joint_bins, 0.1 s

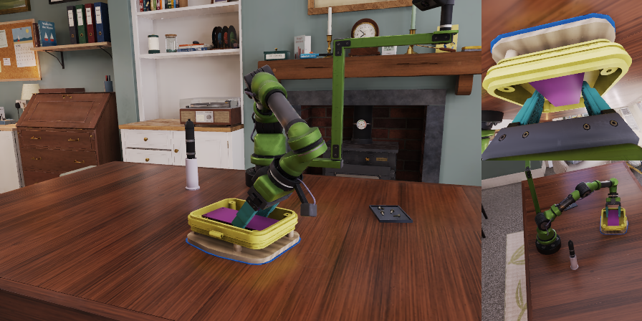R joints -12 62 28 59 -89 119 108, 476 113 54, -16 -59 -79, 96 -27 1, 72. Camera 1210 401 343, -90 -38 -20, -38 92 -2

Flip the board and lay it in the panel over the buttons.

128 128 128 128 128 128 128 181
